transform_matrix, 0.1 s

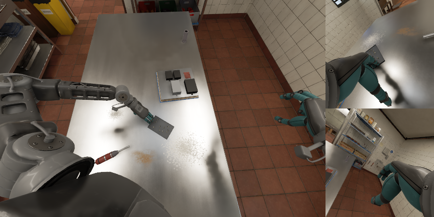R 569 -244 1106, 47 17 -87, 81 30 50, 62, tips 15 8 125, 24 85 125, 6 85 126, -10 40 66. L 311 257 781, 0 5 -100, -4 100 5, 96, tips 15 12 123, 21 -107 124, 3 -108 124, -13 -107 122. Base. Head 34 68. Camera 207 30 1463, 31 21 -93, 56 -83 0
right matrix: -0.341 0.815 0.470 0.569 0.940 0.297 0.167 -0.244 -0.004 0.498 -0.867 1.106; gripper: 0.062; thumb: 0.015 0.008 0.125; index: 0.024 0.085 0.125; middle: 0.006 0.085 0.126; ring: -0.010 0.040 0.066
left matrix: -0.999 -0.036 0.004 0.311 -0.036 0.998 0.046 0.257 -0.006 0.046 -0.999 0.781; gripper: 0.096; thumb: 0.015 0.012 0.123; index: 0.021 -0.107 0.124; middle: 0.003 -0.108 0.124; ring: -0.013 -0.107 0.122
base: 0.000 0.000 0.000
head: 0.594 1.186

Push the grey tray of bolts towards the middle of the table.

right matrix: -0.340 0.815 0.469 0.569 0.940 0.296 0.168 -0.242 -0.002 0.499 -0.867 1.105; middle: 0.006 0.086 0.126
left matrix: -0.999 -0.037 -0.006 0.310 -0.037 0.995 0.091 0.291 0.003 0.091 -0.996 0.774; gripper: 0.089; index: 0.022 -0.108 0.124; middle: 0.004 -0.074 0.125; ring: -0.013 -0.107 0.121
